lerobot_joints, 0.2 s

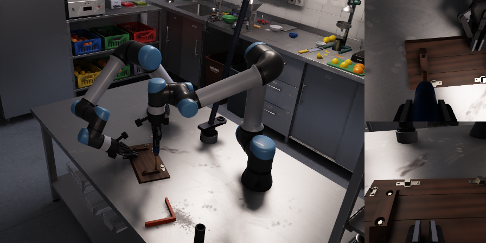R joints 13 40 89 76 62 19, 458 -74 792, -80 29 -52, 34 94 0, 10. L joints 25 2 109 111 89 2, 434 92 966, -2 -1 -100, -39 -92 2, 32. Camera 1267 1269 1892, -56 -67 -50, -79 62 5
{"right_j1.pos": 13.2, "right_j2.pos": 40.4, "right_j3.pos": 89.0, "right_j4.pos": 75.5, "right_j5.pos": 62.2, "right_j6.pos": 18.9, "right_grip.pos": 12, "left_j1.pos": 24.9, "left_j2.pos": 1.8, "left_j3.pos": 109.3, "left_j4.pos": 110.6, "left_j5.pos": 88.7, "left_j6.pos": 2.2, "left_grip.pos": 38}

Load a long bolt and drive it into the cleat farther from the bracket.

{"right_j1.pos": 13.2, "right_j2.pos": 40.5, "right_j3.pos": 89.3, "right_j4.pos": 76.5, "right_j5.pos": 62.3, "right_j6.pos": 19.1, "right_grip.pos": 12, "left_j1.pos": 25.1, "left_j2.pos": 1.8, "left_j3.pos": 109.9, "left_j4.pos": 111.5, "left_j5.pos": 88.9, "left_j6.pos": 2.4, "left_grip.pos": 26}
